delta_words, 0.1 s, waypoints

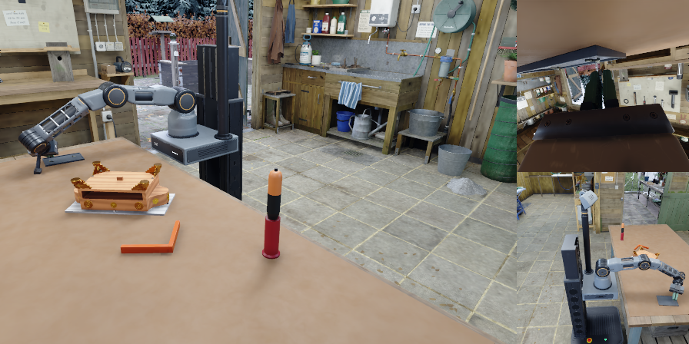R -868 508 1371, -24 53 81, -96 1 -29, 6. Base. Camera 549, 1 39 92, 100 -3 0

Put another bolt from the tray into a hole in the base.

R right 40 up 21 near 48 tipnear 8 ccw 4 tipright 6 close 6 B500500500
